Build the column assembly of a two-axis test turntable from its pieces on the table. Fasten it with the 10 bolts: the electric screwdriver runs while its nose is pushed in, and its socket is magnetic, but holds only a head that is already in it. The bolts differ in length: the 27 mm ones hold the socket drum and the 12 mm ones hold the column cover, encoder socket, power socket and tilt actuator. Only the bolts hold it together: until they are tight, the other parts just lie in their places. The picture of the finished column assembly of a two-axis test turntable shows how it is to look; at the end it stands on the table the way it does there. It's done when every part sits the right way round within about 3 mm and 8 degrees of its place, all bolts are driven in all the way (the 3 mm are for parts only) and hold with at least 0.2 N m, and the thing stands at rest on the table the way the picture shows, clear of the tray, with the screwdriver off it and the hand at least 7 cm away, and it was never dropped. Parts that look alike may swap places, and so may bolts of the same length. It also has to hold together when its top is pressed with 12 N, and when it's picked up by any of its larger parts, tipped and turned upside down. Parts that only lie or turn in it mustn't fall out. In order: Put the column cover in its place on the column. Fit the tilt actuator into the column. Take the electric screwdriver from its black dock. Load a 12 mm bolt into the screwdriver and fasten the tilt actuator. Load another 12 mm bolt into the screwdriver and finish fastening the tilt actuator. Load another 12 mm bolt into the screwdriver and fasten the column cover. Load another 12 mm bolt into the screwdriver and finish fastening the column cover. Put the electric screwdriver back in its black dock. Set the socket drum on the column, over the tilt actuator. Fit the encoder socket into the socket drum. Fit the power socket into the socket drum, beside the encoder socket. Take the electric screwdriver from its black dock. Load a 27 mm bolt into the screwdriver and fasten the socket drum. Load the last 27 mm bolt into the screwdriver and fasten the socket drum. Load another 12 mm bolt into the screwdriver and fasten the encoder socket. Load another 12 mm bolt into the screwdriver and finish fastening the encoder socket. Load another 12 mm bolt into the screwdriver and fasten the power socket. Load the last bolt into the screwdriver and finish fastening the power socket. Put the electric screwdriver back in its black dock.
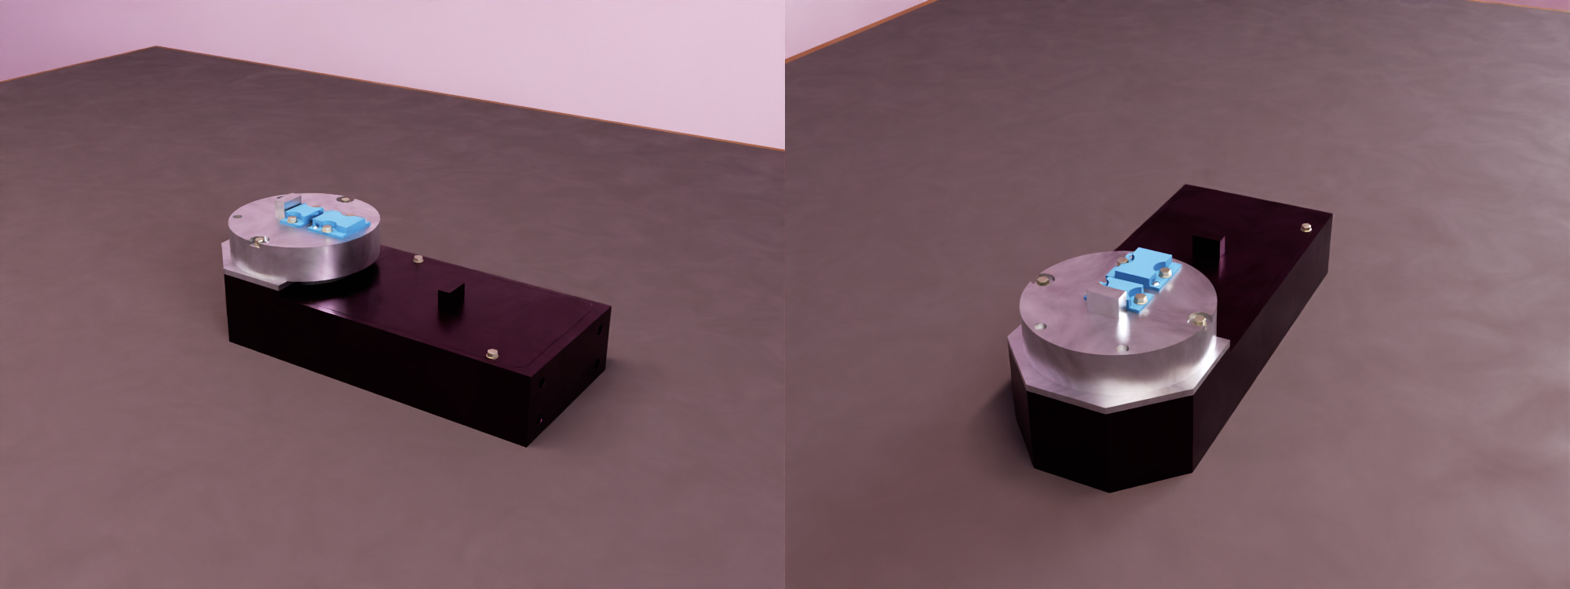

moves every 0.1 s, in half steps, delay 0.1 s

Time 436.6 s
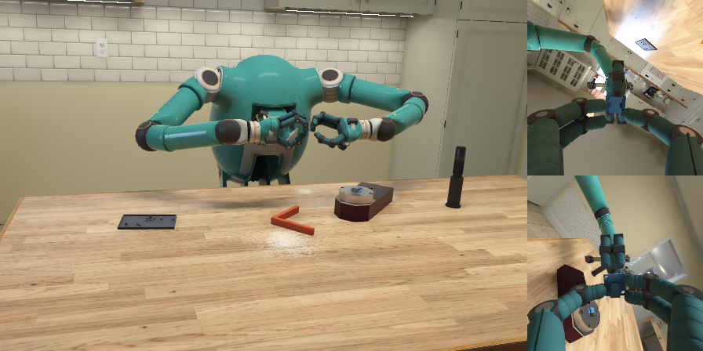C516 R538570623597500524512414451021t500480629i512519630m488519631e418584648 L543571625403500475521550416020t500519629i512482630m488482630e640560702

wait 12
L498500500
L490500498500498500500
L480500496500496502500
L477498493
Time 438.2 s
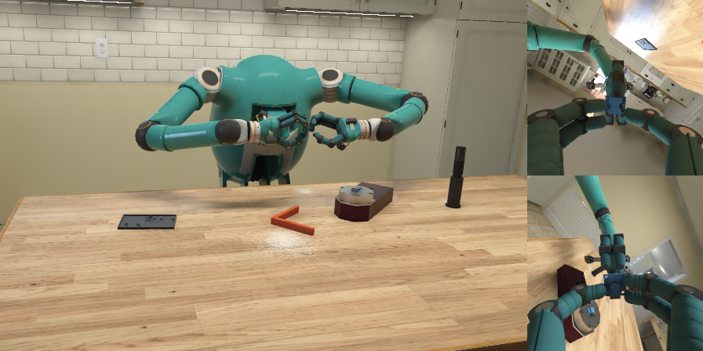C516 R538571623597500524512414451021t500480629i512519630m488519631e418584648 L542571625403500474522550416020t500519629i512482630m488482630e640560701

L479500493
L485500495
L488500497
L494500499
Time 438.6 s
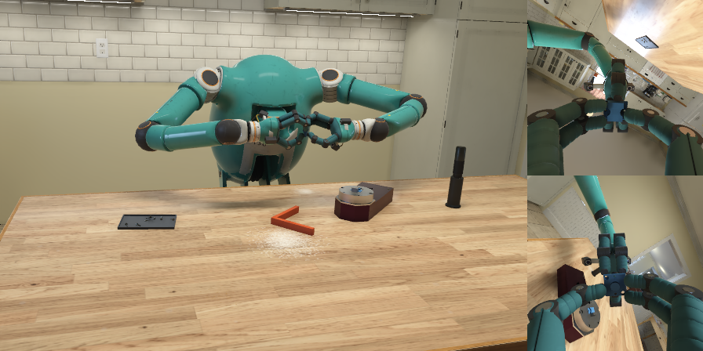C516 R538571623597500524512414451021t500480629i512519630m488519631e418584648 L537570624404499473522550416020t500519629i512482630m488482630e638561699

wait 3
Ri500498500 Lt500497501i500502501m500502501
Lt500494500i500504500m500504500
Rt500503499 Lt500497500i500505500m500505500
Lt500501500i500505500m500505500
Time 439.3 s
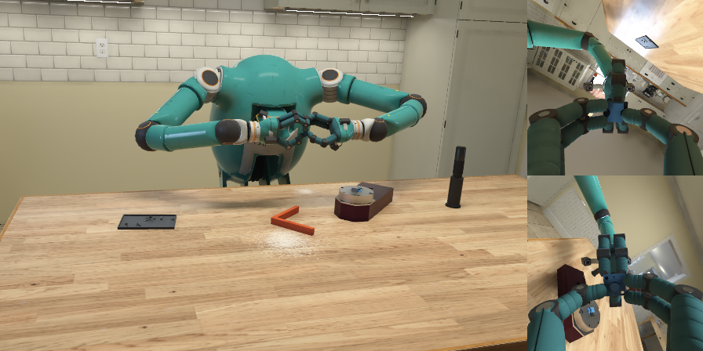C516 R538571623597500524512414451020t500481629i512518631m488518631e418584648 L537570624404499473523550416015t500516630i512484630m488484631e638561698

Lt500500499i500501500m500501500
Lt500497498i500501499m500501499
Ri500498499 Lt500495498
Lt500496498
Lt500496498i500503499m500503499
hold
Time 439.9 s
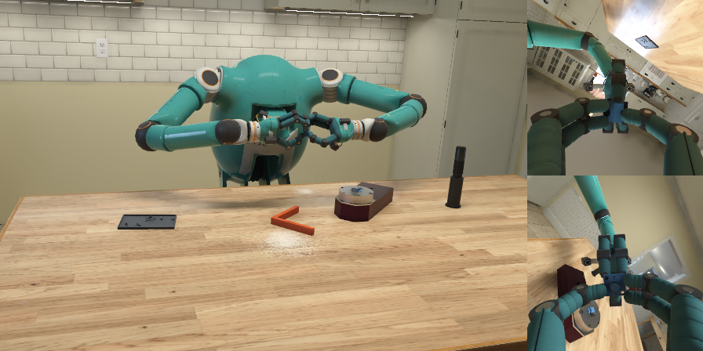C516 R538571623597500524512414451020t500481629i512518630m488518631e418584648 L537570624404499473523550416014t500516629i512485630m488485630e638561698

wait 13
Rt500502499i500499499m500499499
Rt500501500i500499500m500499500
Rt500498500i500502500m500502500
Rt500497500i500503500m500503500
Rt500495500i500505500m500505500
Rt500491501i500508500m500508500
Rt500491500i500508500m500508500
